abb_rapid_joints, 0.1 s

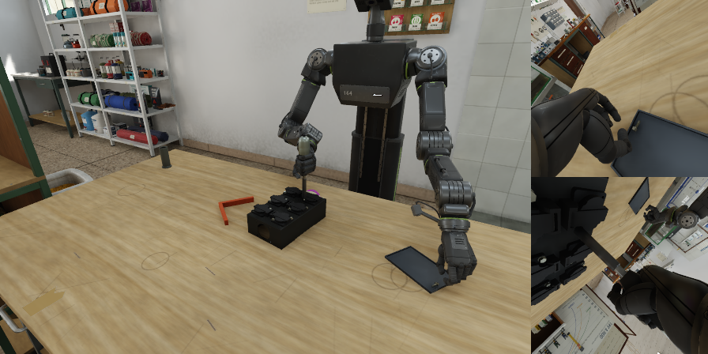R joints 23 17 -43 104 -12 -40 -54, 598 -34 188, 96 -26 -14, 23 95 -20, 0, tips 30 54 86, 17 30 58, 4 26 62, -7 23 59, -18 23 58. L joints 36 13 14 54 -1 -55 13, 641 411 27, 3 -7 -100, -87 -49 1, 6, tips 14 -26 90, 15 -53 91, 6 -36 62, -9 -34 55, -18 -33 50. Torso joints 750. Base. Camera 1338 426 577, -72 -55 -42, -59 81 -5
T_ROB_R: MoveAbsJ [22.9,17.0,-43.4,103.7,-12.4,-40.0,-54.3], vmax, fine, tool0;
T_ROB_R: g_MoveTo 0.0;
T_ROB_R: Set_thumb [29.5,53.5,85.9];
T_ROB_R: Set_index [16.5,30.4,58.3];
T_ROB_R: Set_middle [4.3,26.2,61.9];
T_ROB_R: Set_ring [-7.2,22.9,58.8];
T_ROB_R: Set_little [-17.7,22.9,57.8];
T_ROB_L: MoveAbsJ [35.9,13.5,13.9,53.5,-1.3,-54.5,13.0], vmax, fine, tool0;
T_ROB_L: g_MoveTo 6.0;
T_ROB_L: Set_thumb [14.4,-26.1,90.1];
T_ROB_L: Set_index [15.0,-52.9,91.4];
T_ROB_L: Set_middle [5.6,-36.4,62.4];
T_ROB_L: Set_ring [-8.7,-33.5,55.5];
T_ROB_L: Set_little [-17.6,-33.1,50.3];
Set_torso [749.9];
Set_base [0.0,0.0,0.0];

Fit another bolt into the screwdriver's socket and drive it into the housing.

T_ROB_R: MoveAbsJ [23.0,16.9,-43.6,102.5,-12.4,-39.2,-54.2], vmax, fine, tool0;
T_ROB_R: Set_thumb [28.8,55.2,85.3];
T_ROB_R: Set_index [16.8,37.5,46.3];
T_ROB_R: Set_middle [4.6,39.3,49.0];
T_ROB_R: Set_ring [-8.9,36.9,44.9];
T_ROB_R: Set_little [-18.7,34.3,36.3];
T_ROB_L: MoveAbsJ [36.0,13.5,13.8,53.3,-1.4,-54.5,13.1], vmax, fine, tool0;
T_ROB_L: g_MoveTo 5.8;
T_ROB_L: Set_thumb [15.1,-26.2,90.1];
T_ROB_L: Set_index [15.0,-53.0,91.4];
T_ROB_L: Set_middle [5.6,-36.2,61.9];
T_ROB_L: Set_ring [-8.8,-33.9,55.1];
T_ROB_L: Set_little [-17.4,-33.1,50.5];
